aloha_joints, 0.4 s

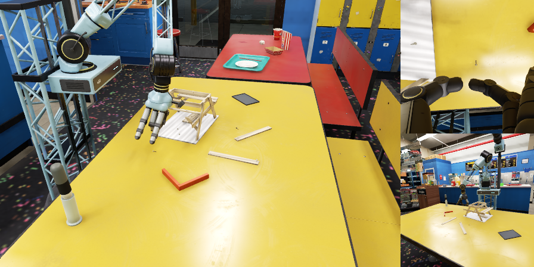R joints -20 46 -52 128 50 39 31, 481 -206 100, -15 -4 -99, -17 -98 6, 9, tips 0 -20 158, 30 119 162, 0 13 160, -30 125 157. Torso joints 510. Base. Camera 826 -1326 729, -12 86 -49, 99 14 -1
[-0.351, 0.797, -0.910, 2.231, 0.869, 0.686, 0.549, 0.06, 0.000, -0.020, 0.158, 0.030, 0.119, 0.162, 0.000, 0.013, 0.160, -0.030, 0.125, 0.157, 0.510, 0.000, 0.000, 0.000]

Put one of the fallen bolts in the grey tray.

[-0.250, 0.839, -0.835, 2.239, 0.923, 0.624, 0.461, 0.00, 0.000, -0.009, 0.151, 0.030, 0.112, 0.168, 0.000, -0.004, 0.150, -0.030, 0.114, 0.165, 0.510, 0.000, 0.000, 0.000]
